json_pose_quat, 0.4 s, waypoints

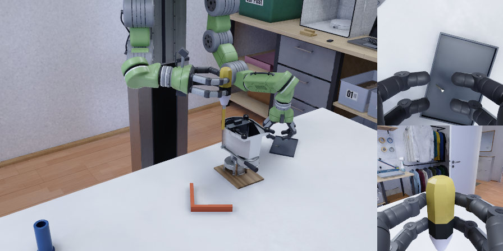R 628 -228 1173, 67 74 -7, 74 -67 0, 26, tips 18 -20 145, 18 22 146, -18 21 146, -18 -21 145. L 468 207 800, -13 12 -98, 67 74 0, 23, tips 18 20 131, 18 -20 131, -18 -20 131, -18 20 130. Base. Camera 1478 -949 1597, -73 51 -45, 57 82 1
{"right": {"position": [0.628, -0.228, 1.173], "rotation": [0.277, -0.667, -0.299, -0.624], "gripper": 0.026, "thumb": [0.018, -0.020, 0.145], "index": [0.018, 0.022, 0.146], "middle": [-0.018, 0.021, 0.146], "ring": [-0.018, -0.021, 0.145]}, "left": {"position": [0.468, 0.207, 0.800], "rotation": [0.082, -0.357, -0.930, -0.032], "gripper": 0.023, "thumb": [0.018, 0.020, 0.131], "index": [0.018, -0.020, 0.131], "middle": [-0.018, -0.020, 0.131], "ring": [-0.018, 0.020, 0.130]}, "base": [0.000, 0.000, 0.000]}

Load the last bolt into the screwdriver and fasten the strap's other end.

{"right": {"gripper": 0.011, "thumb": [0.018, 0.012, 0.127], "index": [0.017, -0.023, 0.118], "middle": [-0.018, -0.024, 0.119], "ring": [-0.018, 0.023, 0.117]}, "left": {"position": [0.464, 0.204, 0.798], "rotation": [0.057, -0.231, -0.971, -0.025], "thumb": [0.018, 0.019, 0.131], "index": [0.018, -0.019, 0.130], "ring": [-0.018, 0.020, 0.131]}}
